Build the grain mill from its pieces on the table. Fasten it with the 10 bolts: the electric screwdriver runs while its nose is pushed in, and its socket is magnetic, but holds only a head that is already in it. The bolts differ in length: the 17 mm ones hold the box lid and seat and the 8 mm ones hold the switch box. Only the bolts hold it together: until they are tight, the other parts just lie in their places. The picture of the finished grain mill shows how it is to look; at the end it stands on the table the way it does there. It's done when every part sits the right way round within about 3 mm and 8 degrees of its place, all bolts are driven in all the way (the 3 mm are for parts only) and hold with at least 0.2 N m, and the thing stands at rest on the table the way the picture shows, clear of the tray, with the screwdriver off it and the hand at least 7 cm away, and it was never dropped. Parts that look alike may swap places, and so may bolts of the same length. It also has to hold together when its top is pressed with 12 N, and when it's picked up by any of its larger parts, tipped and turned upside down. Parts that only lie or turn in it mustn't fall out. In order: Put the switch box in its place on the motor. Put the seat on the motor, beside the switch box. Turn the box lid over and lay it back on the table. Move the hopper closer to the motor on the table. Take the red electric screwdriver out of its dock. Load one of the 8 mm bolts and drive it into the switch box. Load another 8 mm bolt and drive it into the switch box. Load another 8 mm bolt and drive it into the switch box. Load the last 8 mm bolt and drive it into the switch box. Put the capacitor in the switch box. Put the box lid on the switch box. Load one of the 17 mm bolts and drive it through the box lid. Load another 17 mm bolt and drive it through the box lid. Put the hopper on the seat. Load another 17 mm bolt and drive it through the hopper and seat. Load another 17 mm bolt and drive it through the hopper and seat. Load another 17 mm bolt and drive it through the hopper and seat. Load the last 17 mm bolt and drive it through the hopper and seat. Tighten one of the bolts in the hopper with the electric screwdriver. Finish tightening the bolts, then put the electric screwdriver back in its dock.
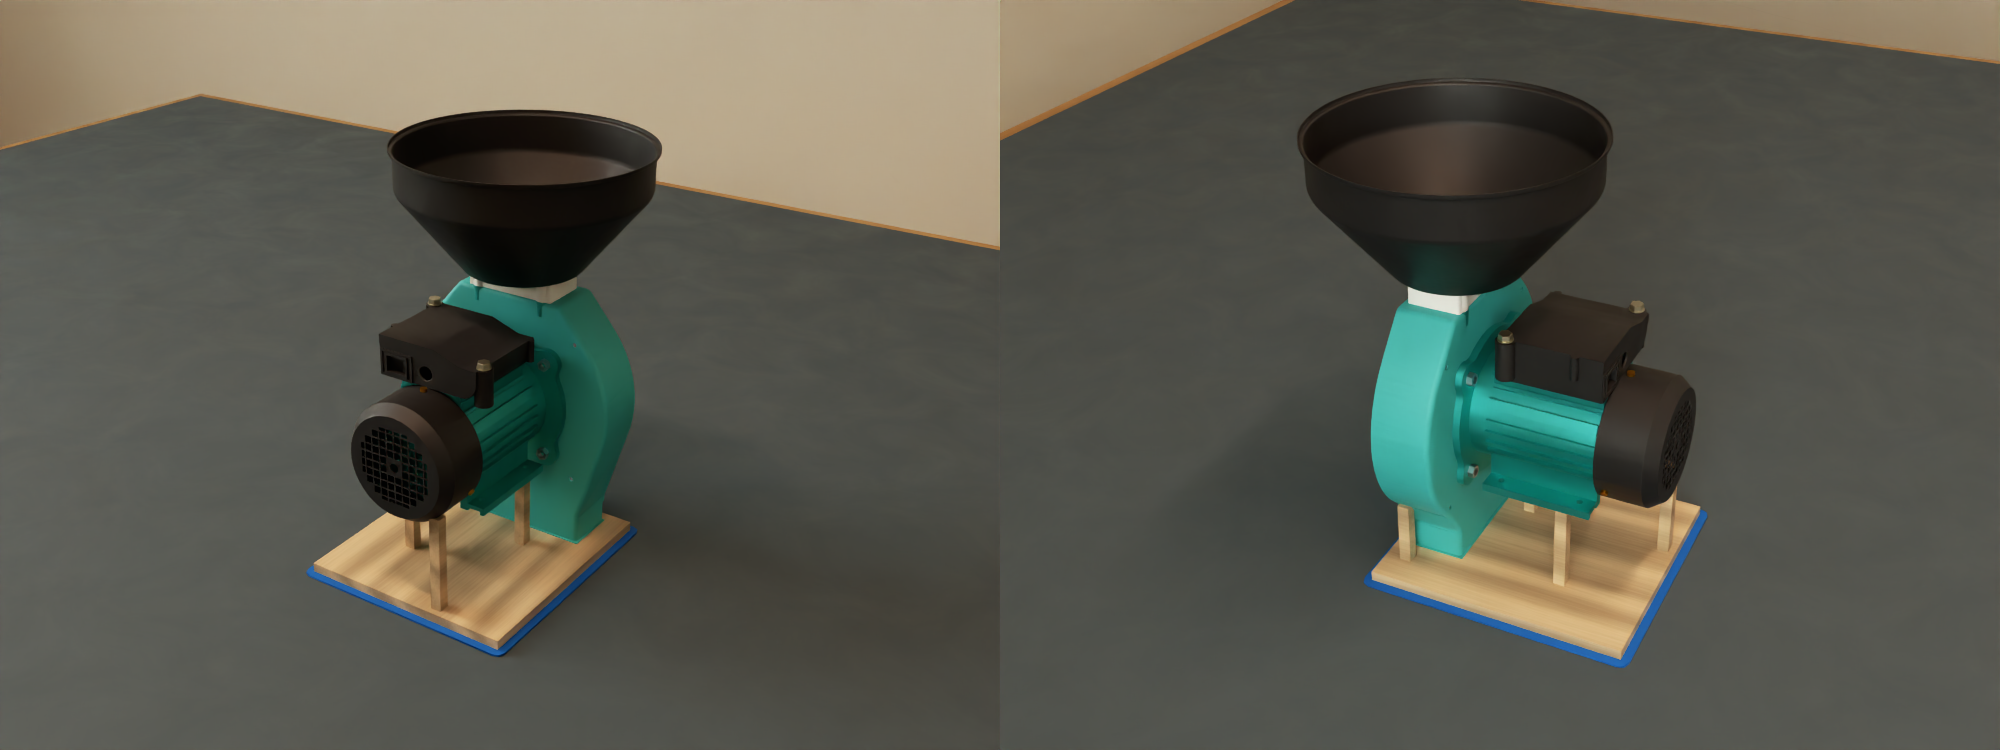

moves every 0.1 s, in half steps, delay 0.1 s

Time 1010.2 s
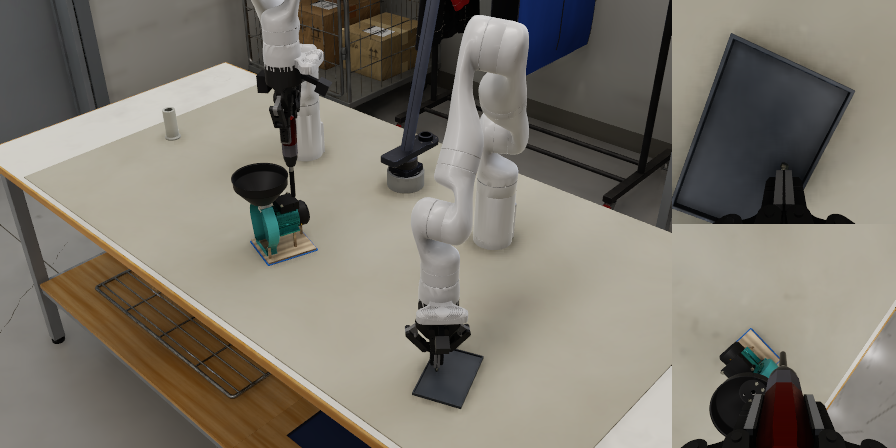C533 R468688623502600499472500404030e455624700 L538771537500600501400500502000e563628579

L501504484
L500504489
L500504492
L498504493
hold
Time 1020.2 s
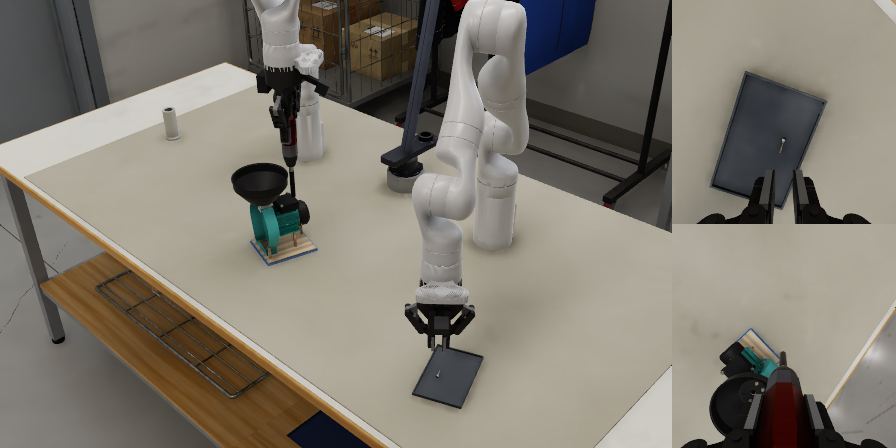C533 R468689623502600499472500404030e455624700 L538757534500600501401500511014e563622586

L503520503500532500500
L503518503500526500500
L504512501500518500500
L501506501500510500500
L499502501500504500503
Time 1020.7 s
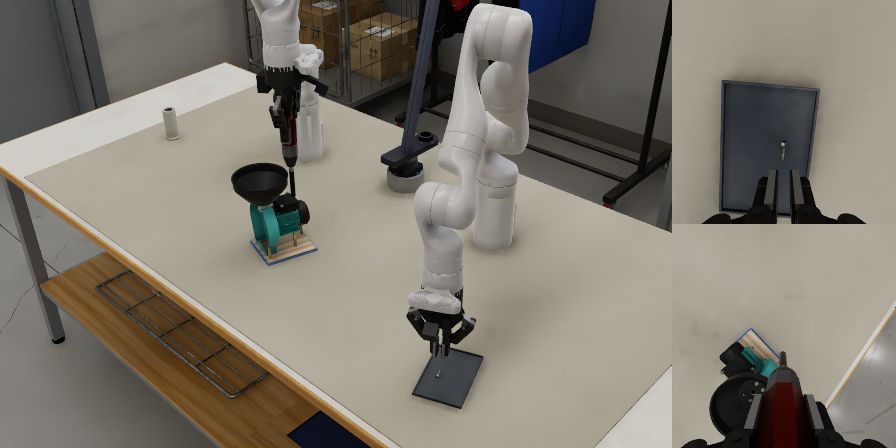C533 R468689623502600499472500404030e455624700 L539761534500600501406500535009e565624583

L499500499500500500503
L501500499500500500503
L500500500500500500503
L500500500500500500496
hold
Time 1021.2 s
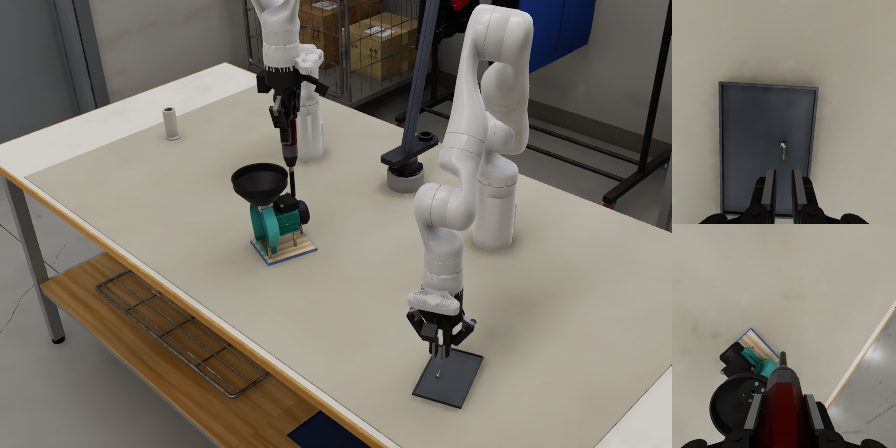C533 R468689623502600499472500404030e455624700 L539762534500600501407500537013e566624583

hold
L500500500500500500504
hold
hold
hold
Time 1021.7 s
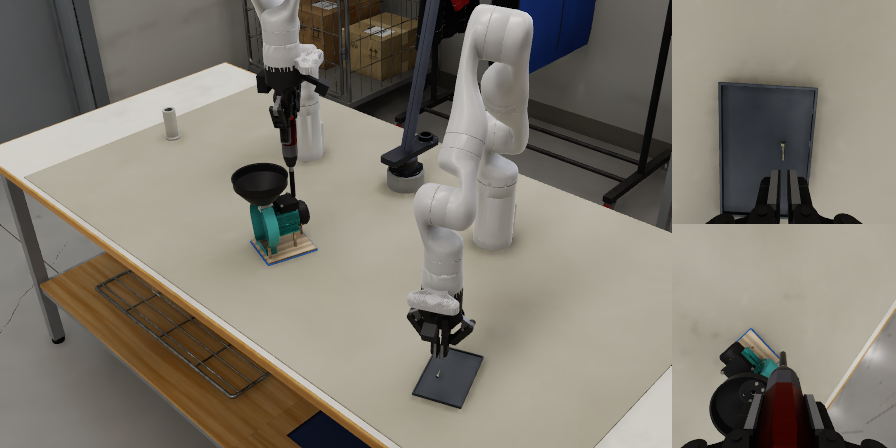C533 R468689623502600499472500404030e455624700 L539762534500600501407500537005e566624583

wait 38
L500504500
L501510501
L501518501500498500500
L501524501
L500528500
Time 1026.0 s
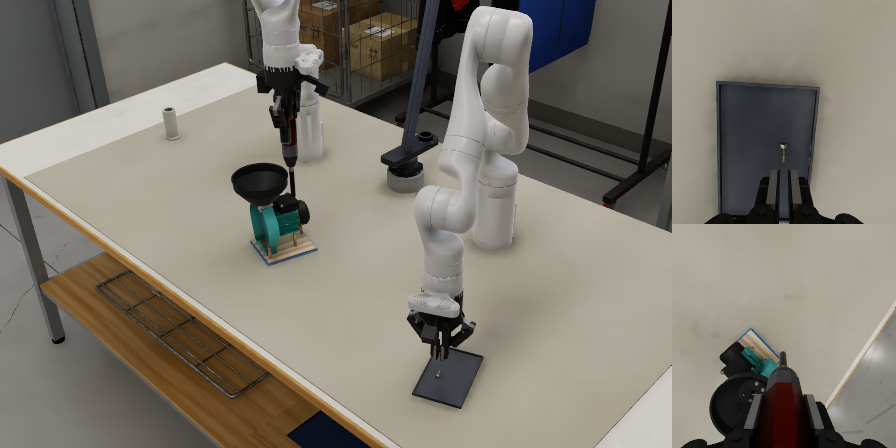C533 R468689623502600499472500404030e455624700 L539764534500600501407500536006e565625582

L500530500501498501500
L500528500
L500524500
L500516500
L500514500
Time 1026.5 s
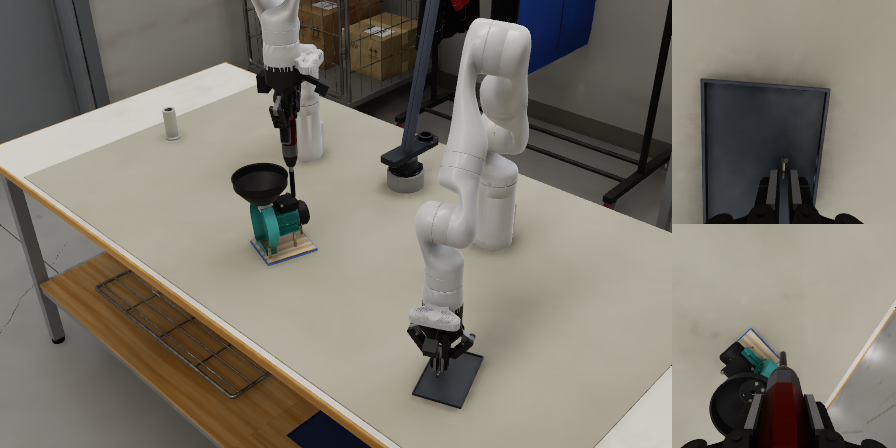C533 R468689623502600499472500404030e455624700 L539771534500600502406499535006e564629578

L500510500
L500506500500500500494
hold
hold
hold
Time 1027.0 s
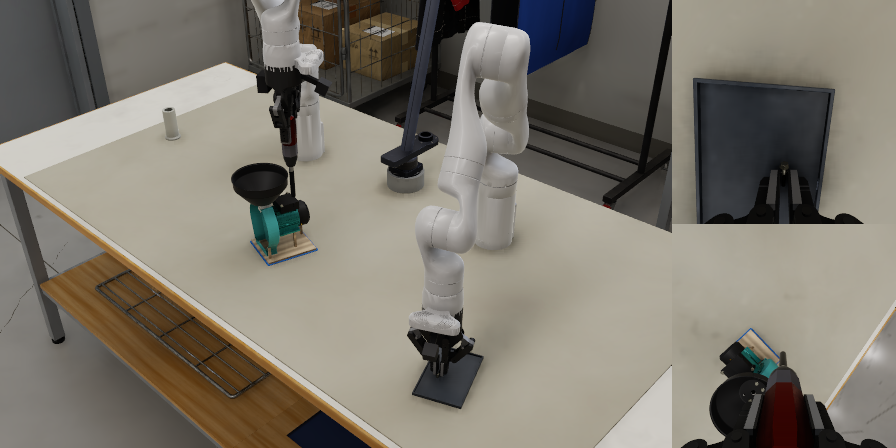C533 R468688623502600499472500404030e455624700 L539773534500600502406499535006e564630577

hold
hold
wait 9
Le475500509
hold
hold
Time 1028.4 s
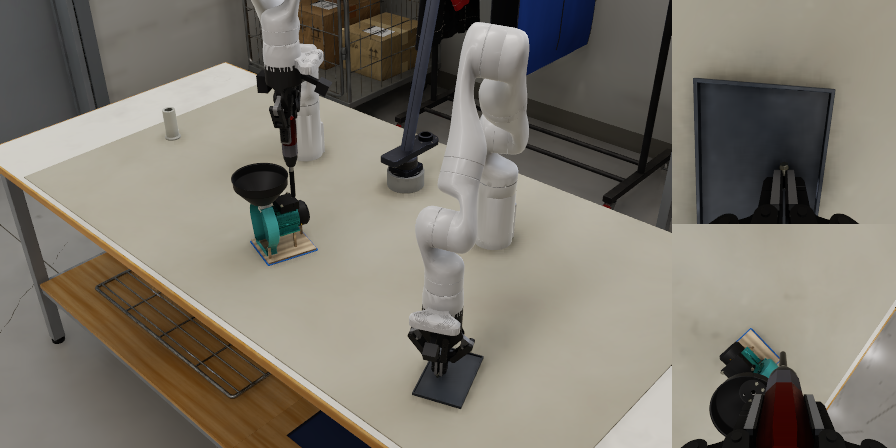C533 R468689623502600499472500404030e455624700 L539773534499600502406499535002e562630577

L500502500
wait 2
L500500500
R500502500 L500496500
R500506500 L497488503500502500500
R501512501 L493478507503506500500
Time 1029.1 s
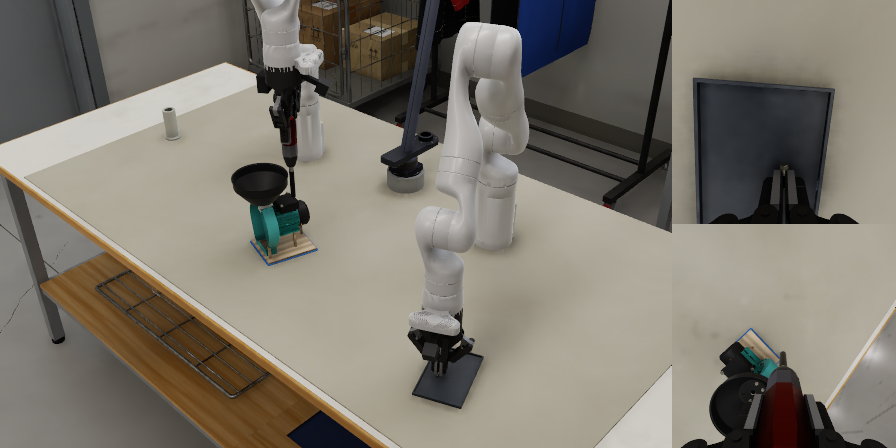C533 R468689623502600499472500404030e455624700 L539773534500600502406499535002e560630578

R501514501 L486472517507512504500
R501516501 L478470529513522507500
R499516501 L467468540516532510500
R500516500 L454474556521542515500
R500510500 L450480566526548519500
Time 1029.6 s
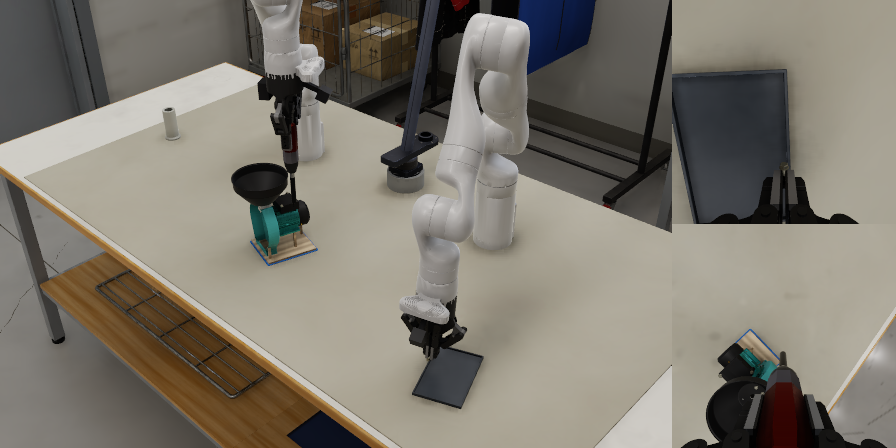C533 R468693623502600499472500404030e454624701 L534766540496599509413492549002e564627580

R500504500 L449484567527550524500
L446482567526552528500
L446482567526552531500
R500498500501498499500 L444484569525550535500
L444484569523548536500
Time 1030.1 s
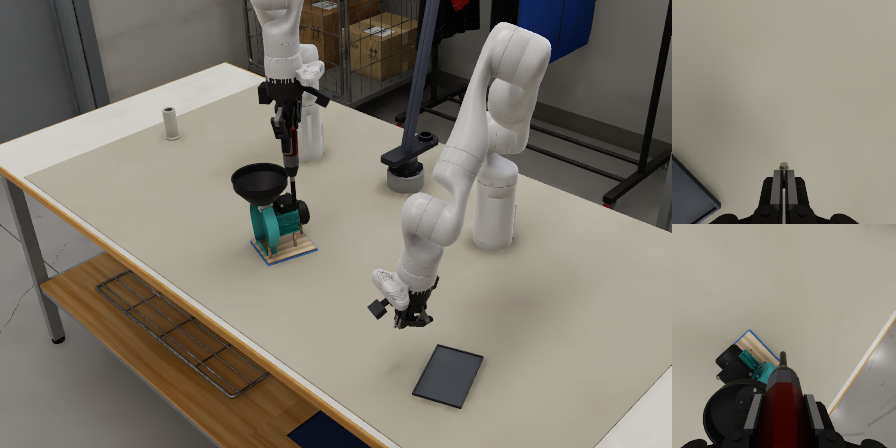C533 R468695623502600499472500404030e453624701 L519760559485592537452461578002e574634571

L443482570522548541500
L440480570520546542500e529556453
L443482570519544544500
L443482573518542548500
L444482572516540549500
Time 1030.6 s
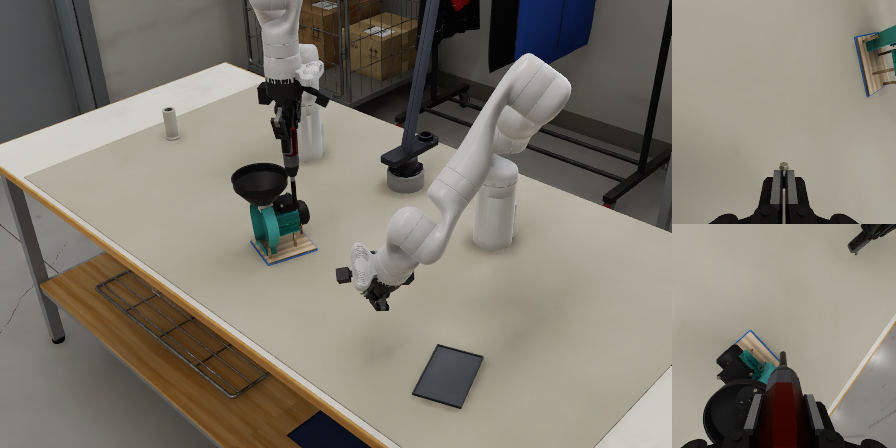C533 R468695623503600500473501404030e453624701 L505755576476578558500440580002e579644562

L443482570515536551500
L443482567515534554500
L446482567514532555500
L446482570514528555500
L444480572514526558500
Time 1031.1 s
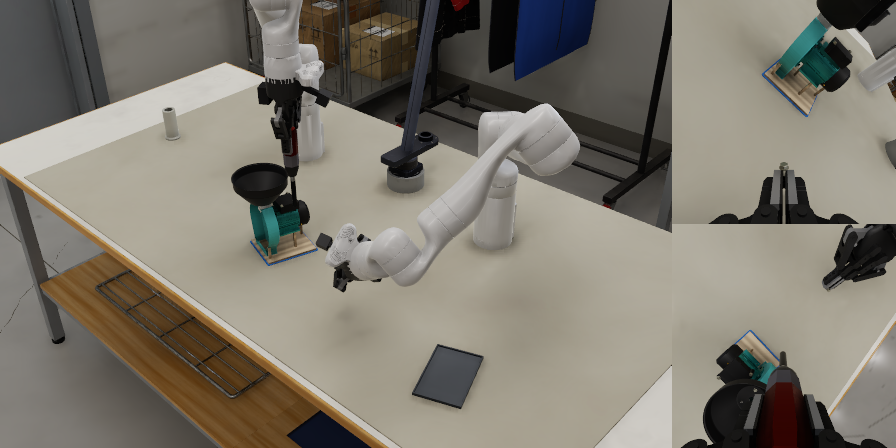C533 R468695623503600500473501404030e453624701 L490750594467555576553444564002e582663552

L443478570512522559500
L443476567511520561500
L446478564509516559500
L453482557508512552500
L460486547508506544500
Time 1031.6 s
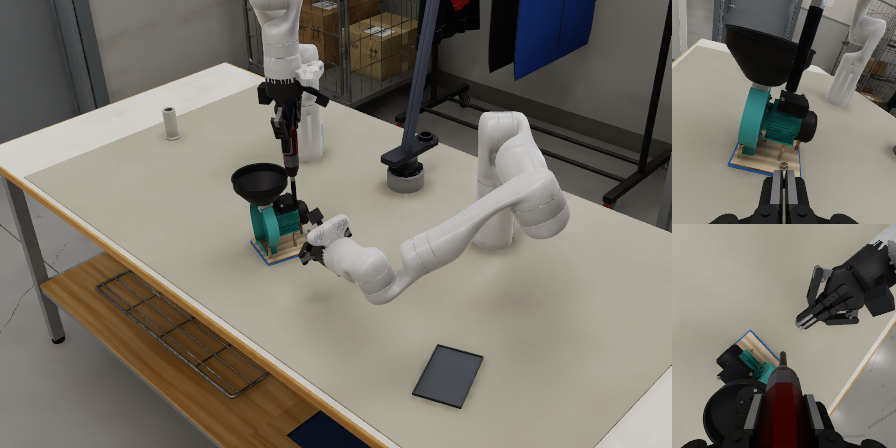C533 R468695623503600500473501404030e453624701 L475744613462528588586477545002e579690544

L467488537506504534500
L476494524505502524500
L489496511502502513500
hold
hold
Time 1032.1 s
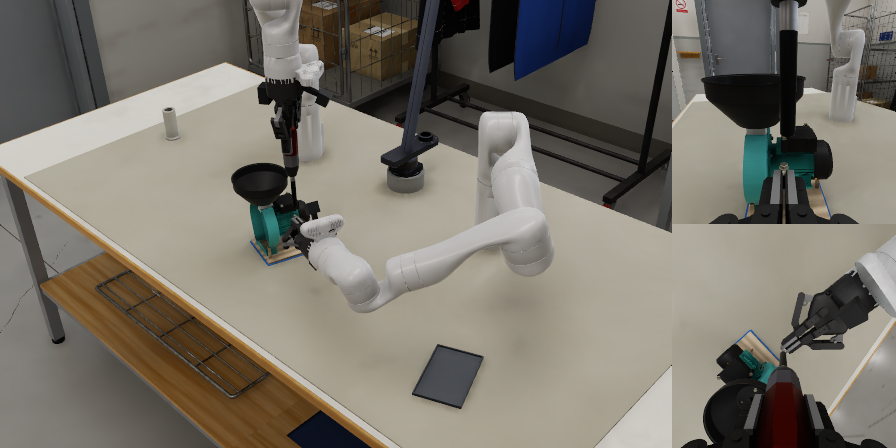C533 R468695623503600500473501404030e453624701 L468741621460513591592500540002e576706543

hold
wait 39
L500498500
L500496500
L500492500
L500486500
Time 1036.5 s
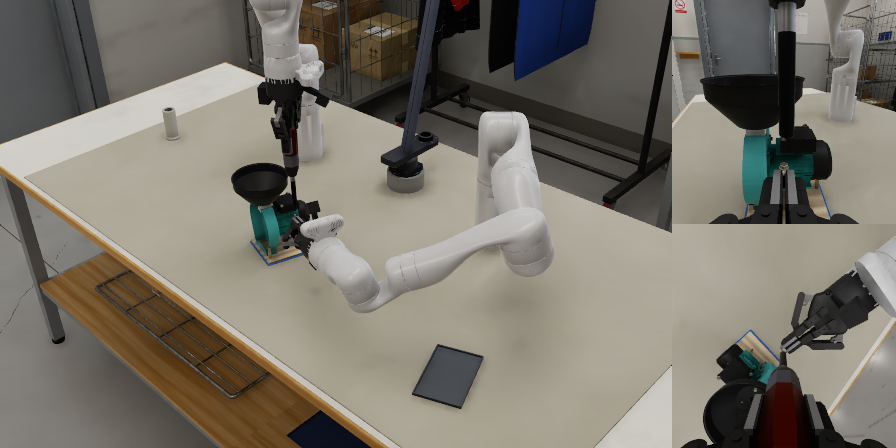C533 R468695623503600500473501404030e453624701 L468741621460514591591500540002e576706543

L501482501
L501480501
R500498500500502500500 L501482501
L501482501
R501498501500504500500 L500488500
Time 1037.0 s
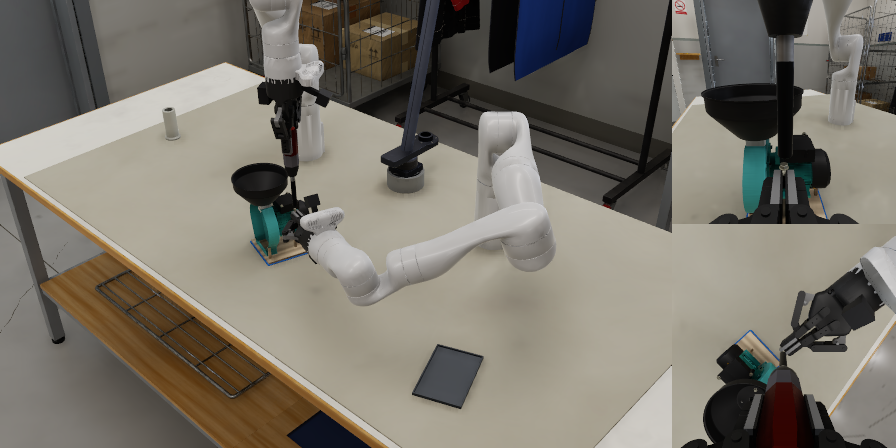C533 R468695623503600500472501404030e453624701 L468737621460514591591500540002e576703543

R501498501500510500500 L500492500
R500498500500516500500
R500500500500522500500
R500500500500528500500
R500500500500534500500
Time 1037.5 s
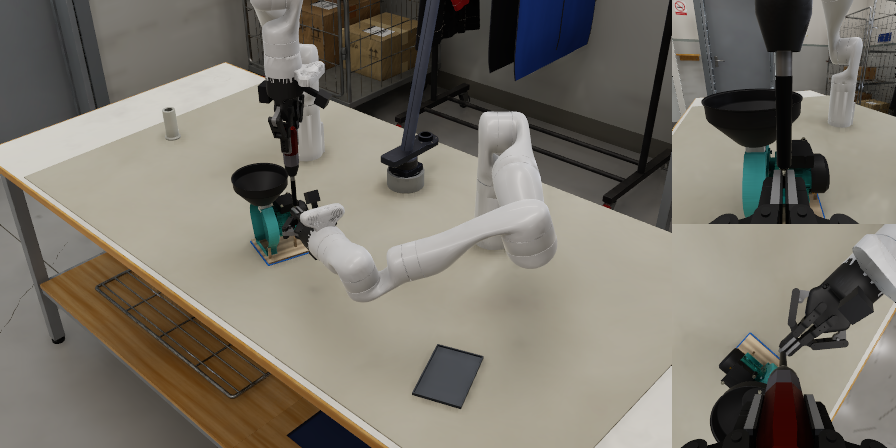C533 R468694623502600500462501408030e454624701 L469735622460514591591500540002e577702543

R500500500500536500500 L499498501
R500500500500536500500
R501500501500536500500
R501500501500536500500 L500498500
R500500500500536500500
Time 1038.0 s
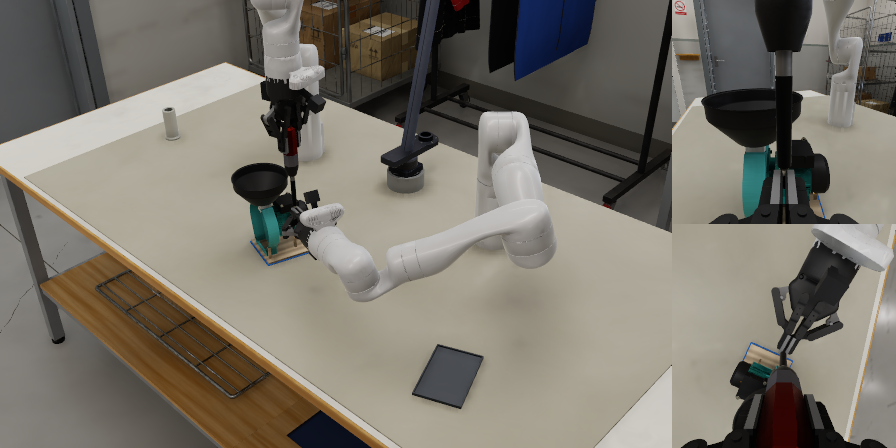C533 R468694624502600499435501424030e456623701 L468735622460514591592500540002e576702543

R500500500500536500500
R500500500500536500500
R500500500500536500500
R500500500500536500500
R500500500500536500500
